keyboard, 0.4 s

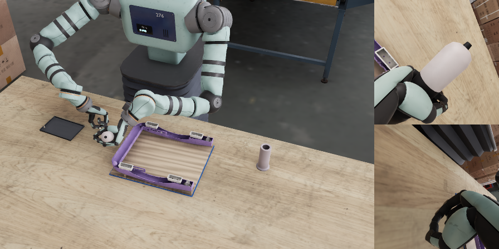R -335 1111 1293, 0 97 -25, 92 10 39, 0, tips 15 33 90, 16 43 92, 6 37 53. L -301 980 1090, -99 10 -9, -14 -81 57, 0, tips 13 -31 102, 17 -37 103, 4 -35 101. Base. Camera 1132, 0 64 77, 100 -1 0

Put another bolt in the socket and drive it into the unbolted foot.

R> d18 f7 s4 k2 e15 l4 L> a37 f45 w19 i8 e2 j1
